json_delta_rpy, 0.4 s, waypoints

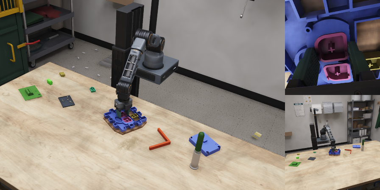R 159 -539 803, 0 0 -100, 42 91 0, 48. Base. Camera 975 -1846 1964, -39 74 -55, 86 51 8

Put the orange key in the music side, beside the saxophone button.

{"arm": {"position": {"x": -5.2, "y": 1.8, "z": 20.8}, "rotation": {"roll": 0.7, "pitch": 0.2, "yaw": 0.2}}, "base": {"forward": -0.4, "left": 0.0, "turn_left": 0.0}}
